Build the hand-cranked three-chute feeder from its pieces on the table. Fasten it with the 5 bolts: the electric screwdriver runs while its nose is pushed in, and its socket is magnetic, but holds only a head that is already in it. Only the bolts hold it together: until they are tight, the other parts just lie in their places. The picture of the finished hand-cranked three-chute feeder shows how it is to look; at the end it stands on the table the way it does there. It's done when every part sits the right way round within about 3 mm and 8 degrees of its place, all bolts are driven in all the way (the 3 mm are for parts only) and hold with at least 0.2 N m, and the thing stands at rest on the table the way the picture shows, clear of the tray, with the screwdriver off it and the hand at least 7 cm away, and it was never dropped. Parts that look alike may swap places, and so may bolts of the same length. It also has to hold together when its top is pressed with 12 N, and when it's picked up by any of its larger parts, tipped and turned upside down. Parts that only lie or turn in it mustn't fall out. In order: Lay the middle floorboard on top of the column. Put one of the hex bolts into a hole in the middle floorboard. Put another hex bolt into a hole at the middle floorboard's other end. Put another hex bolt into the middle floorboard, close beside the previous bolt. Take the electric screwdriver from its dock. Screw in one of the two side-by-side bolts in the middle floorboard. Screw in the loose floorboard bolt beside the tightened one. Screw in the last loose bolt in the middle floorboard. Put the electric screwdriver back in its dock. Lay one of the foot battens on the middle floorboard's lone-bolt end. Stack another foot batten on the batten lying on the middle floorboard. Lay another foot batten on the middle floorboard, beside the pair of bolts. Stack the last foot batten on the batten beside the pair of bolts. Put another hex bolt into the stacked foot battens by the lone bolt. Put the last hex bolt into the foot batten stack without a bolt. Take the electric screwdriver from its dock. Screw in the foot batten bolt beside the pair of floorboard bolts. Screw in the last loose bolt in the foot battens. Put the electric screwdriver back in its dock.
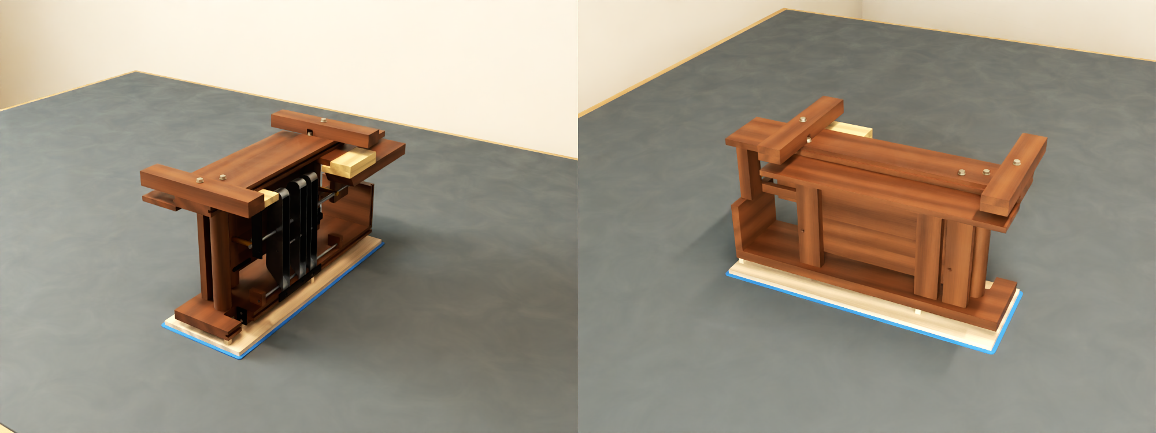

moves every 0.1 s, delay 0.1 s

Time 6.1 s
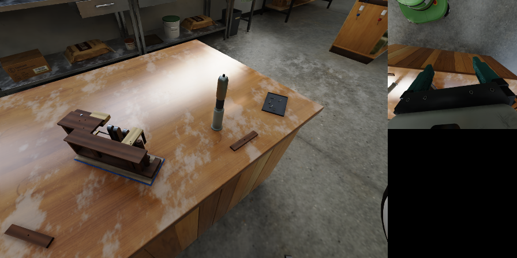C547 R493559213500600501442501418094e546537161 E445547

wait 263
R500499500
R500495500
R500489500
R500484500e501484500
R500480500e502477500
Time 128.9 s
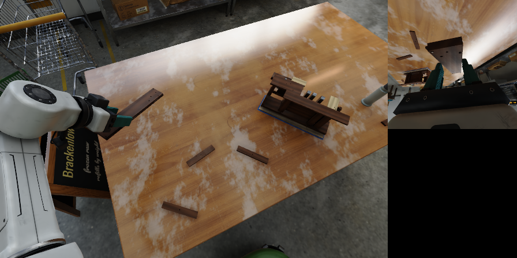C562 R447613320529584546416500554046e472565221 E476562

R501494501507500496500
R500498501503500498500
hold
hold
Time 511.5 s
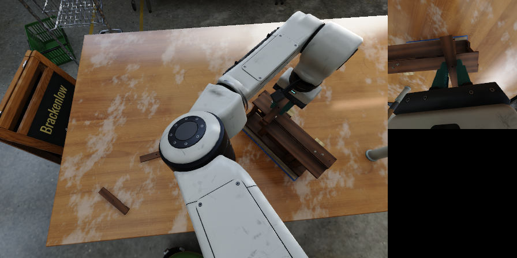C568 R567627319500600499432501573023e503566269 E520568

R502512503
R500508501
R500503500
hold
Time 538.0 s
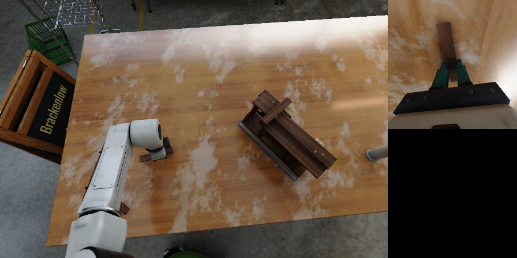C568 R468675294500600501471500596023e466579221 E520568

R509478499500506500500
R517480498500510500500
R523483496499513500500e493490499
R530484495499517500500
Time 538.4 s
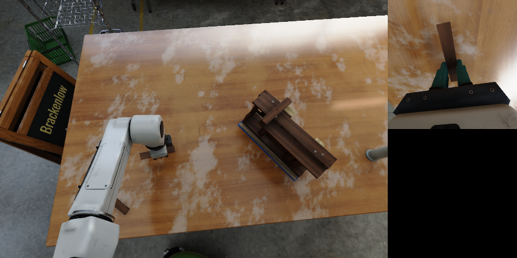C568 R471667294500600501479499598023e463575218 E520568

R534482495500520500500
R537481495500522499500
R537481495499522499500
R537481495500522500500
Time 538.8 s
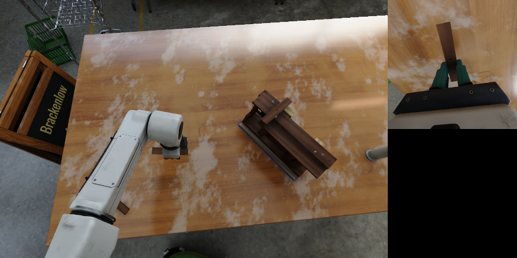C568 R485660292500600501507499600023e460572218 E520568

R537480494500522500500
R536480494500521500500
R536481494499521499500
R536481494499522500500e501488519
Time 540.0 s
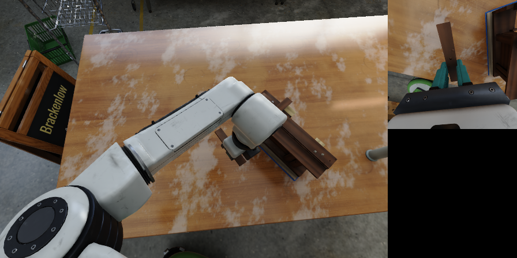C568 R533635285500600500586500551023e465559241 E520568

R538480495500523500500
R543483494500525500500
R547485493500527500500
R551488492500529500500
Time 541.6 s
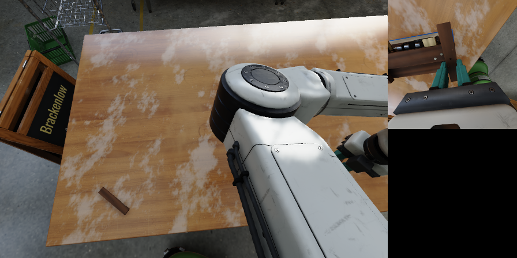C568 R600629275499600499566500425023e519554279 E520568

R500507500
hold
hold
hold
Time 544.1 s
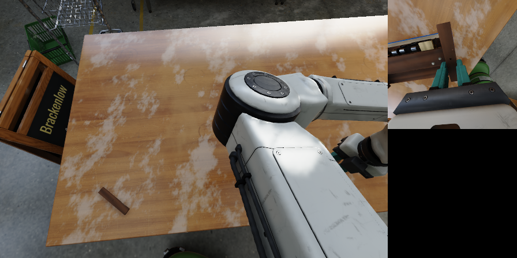C568 R601634276499600499565500424023e520556279 E520568

R499503500
R500502499
R500502500
R500502500
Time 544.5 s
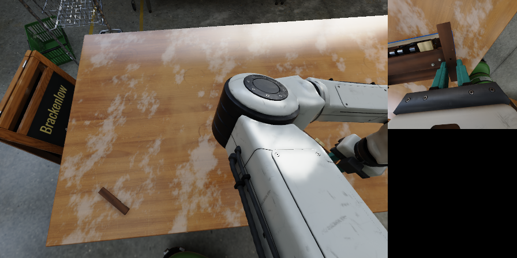C568 R600635276499600499565500424023e520557278 E520568

R499502499
R499502499
hold
hold
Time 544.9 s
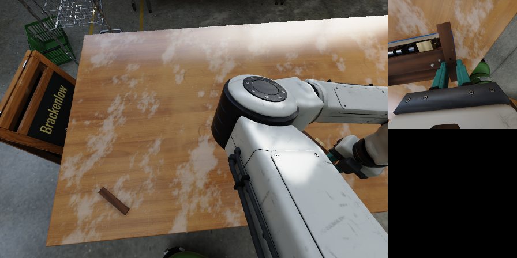C568 R600636276499600499565500424023e520558278 E520568

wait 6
R500500500500500500515
R500500500500500500509
hold
hold
hold
hold
R500499500
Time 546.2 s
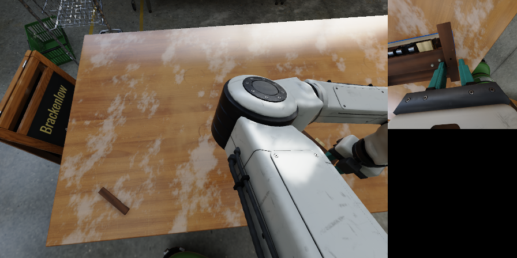C568 R600636276500600500565500424032e520558278 E520568

R500491500
R500481499
R500472499
R500465500e499479507
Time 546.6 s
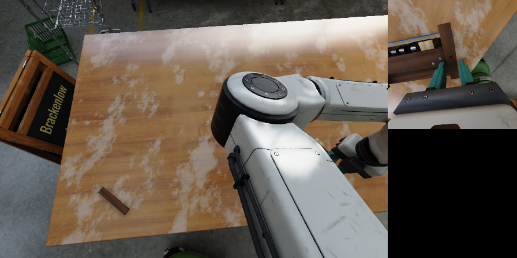C568 R600634276500600500565500424032e519556279 E520568

R500459501
R500455500
R500463500
R501476500
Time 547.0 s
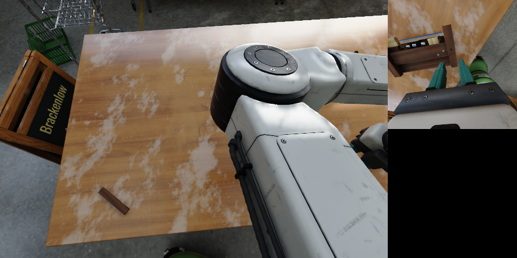C568 R600618276500600500565500424032e518546282 E520568

R501489500
hold
hold
hold
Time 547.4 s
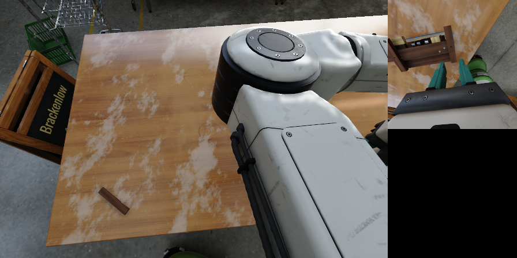C568 R600609276500600499565500424032e518543282 E520568

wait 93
R499499499500500500507
R494501498500499500500
R487503497500496500500
R474508496500492500500
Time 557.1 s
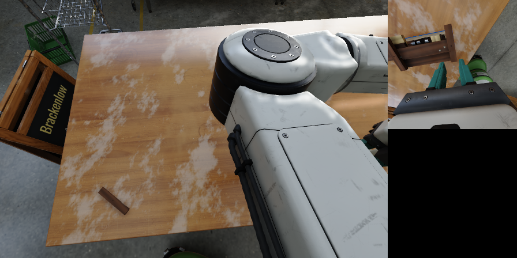C568 R599610275500600500566500425032e518543282 E520568

R462513493500489500500
R454515491500486500500e455506483
R451515490500485500500
R449514492500484501500
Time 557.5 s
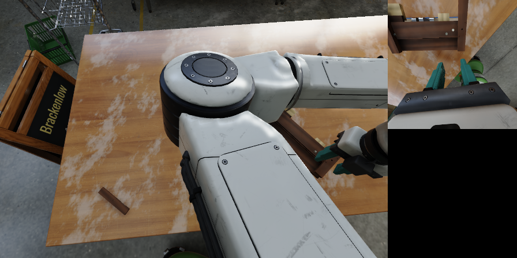C568 R582615272500600500578500437039e503546277 E520568

R449514493500484500500
R449514494500484500500
R448515494500484500500
R447515494499484500500
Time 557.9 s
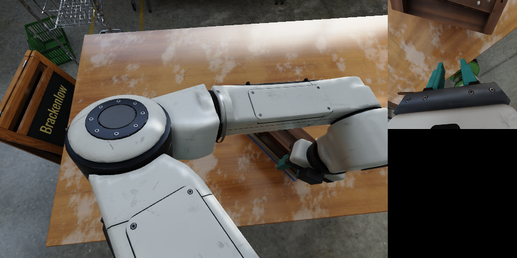C568 R563621270500600500589500455039e482549264 E520568

R447516493500484501500
R447517492500484501500
R446517491500484500500
R445516492500484500500
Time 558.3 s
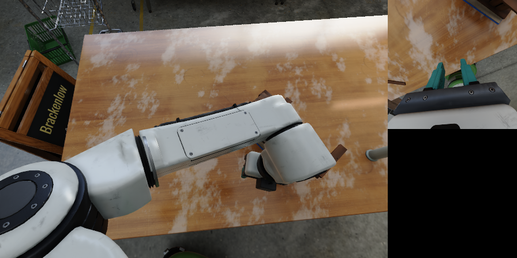C568 R538629266500600499598500480039e463549245 E520568

R446515493500484500500
R448515493500484500500
R448516492500484500500
R448515492500485501500
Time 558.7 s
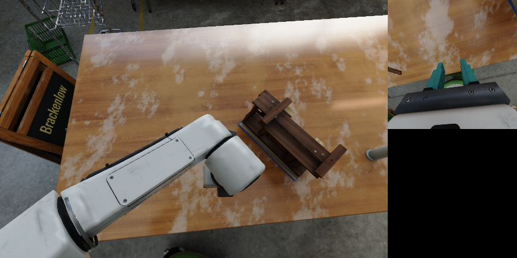C568 R515636263501600500600499504039e451547223 E520568

R448515492500484501500
R448515492500484500500
R448516492500484500500
R447516492500484500500
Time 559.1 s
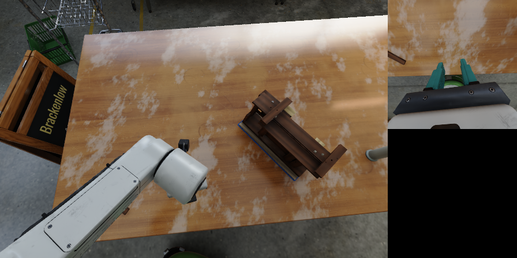C568 R495641260500600500597500524039e446545205 E520568

R446516492500484500500
R446515492500484500500
R447515492500484500500
R448516492501484501500
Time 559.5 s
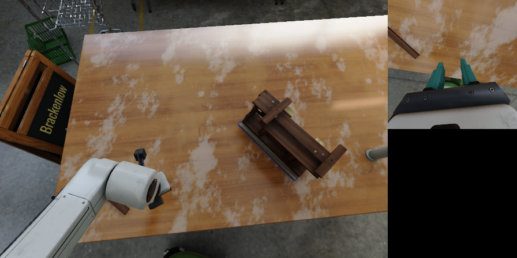C568 R469649256501600499587500549039e446546192 E520568

R449516492501485501500
R449516493500485500500
R448516493500484500500
R449516493500484501500
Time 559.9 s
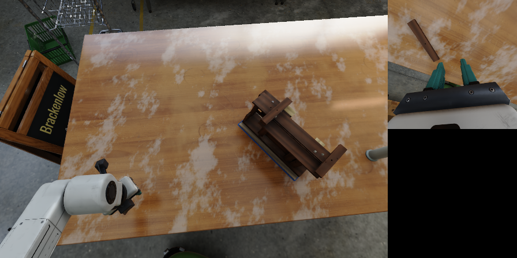C568 R447656253501600500574500568039e447550185 E520568

R451516493500485501500
R461518495501488501500
R473520497501492500500
R485520499500496500500
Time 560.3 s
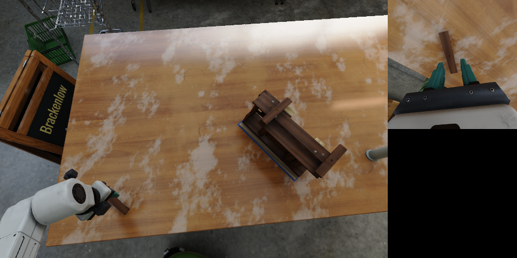C568 R428664250500600500559500581039e450557185 E520568

R495518501
R500511501500500501500
hold
R500500500
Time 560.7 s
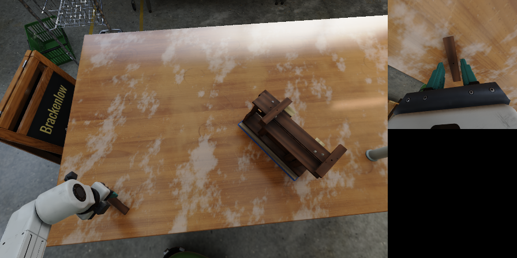C568 R426670250500600500557500582039e452563189 E520568

hold
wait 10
R501502500
R503508500
R504513499
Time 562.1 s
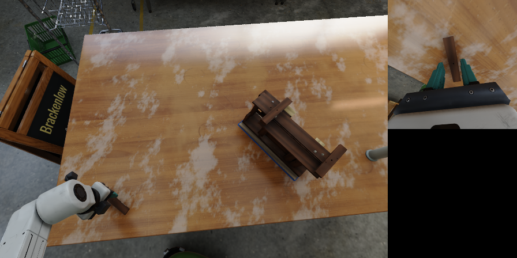C568 R426670250500600500557500582039e452563189 E520568

R502513499
R501510500
hold
R500501500
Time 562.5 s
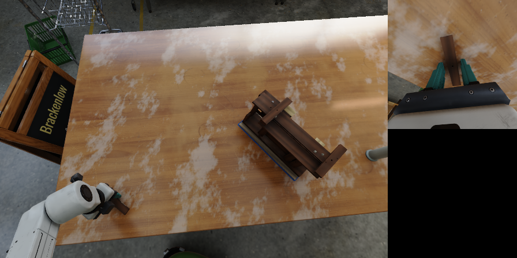C568 R427676250500600500557500582039e454567190 E520568

R500500499500500500461
hold
hold
hold
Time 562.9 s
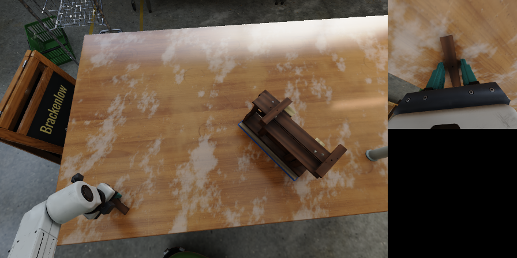C568 R427676250500600500557500582039e454567190 E520568

hold
hold
hold
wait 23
R500497500
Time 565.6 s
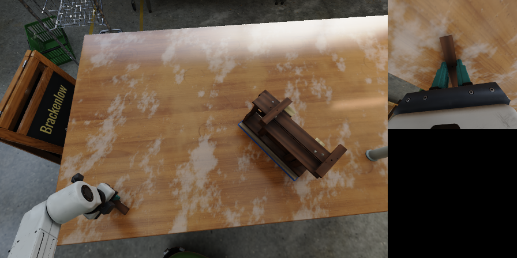C568 R427676250500600500557500582023e454567190 E520568

R500492500
R502485500e494487495
R506479501500501500500
R512480501500503500500
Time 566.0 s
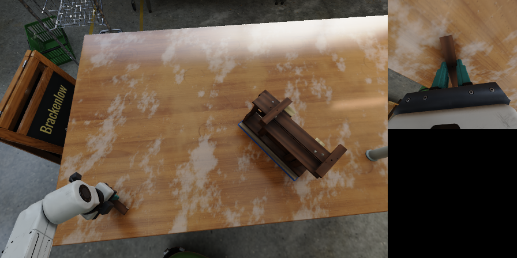C568 R428671250500600500557500582023e453564189 E520568

R518485502500506500500
R526488504500508500500
R533488506500510500500
R537486506500511499500
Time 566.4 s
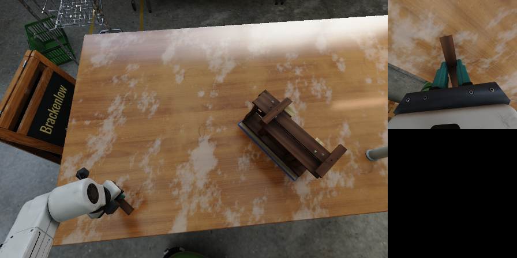C568 R437665252499600500564500576023e450559186 E520568

R538485505500511499500e495485502
R539484505500511500500
R539485506500511500500
R539486507500512500500
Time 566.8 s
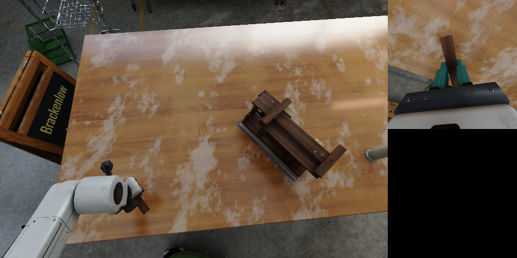C568 R453659254499600501576500565023e448553186 E520568

R537486507499512499500
R537486506499511499500
R537485506500511500500
R537485505500511500500
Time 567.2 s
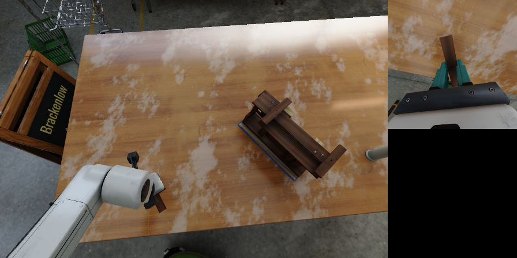C568 R469653257500600500586500551023e447550191 E520568

R538485506500511500500
R538486506500511500500
R538486506500512500500
R537487505500512499500
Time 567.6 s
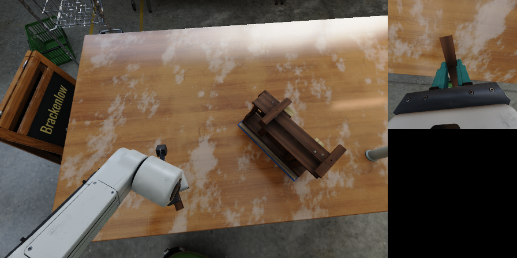C568 R483648259500600501593500538023e446548198 E520568

R537487506500511499500
R538487506500511500500
R538487507500511500500
R538487506499511500500
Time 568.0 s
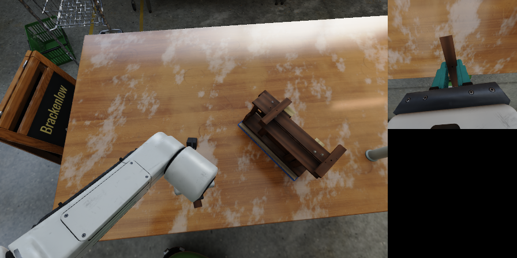C568 R502642262500600501598500519023e447547208 E520568

R538486506499511500500
R539486505500512500500
R538485506500512500500
R539485506500511500500
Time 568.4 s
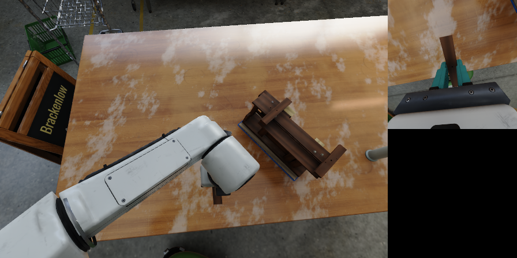C568 R518636265500600500600500502023e451547223 E520568

R539485507500511499500
R540486507500512499500
R542487507500512500500
R546488507500513500500
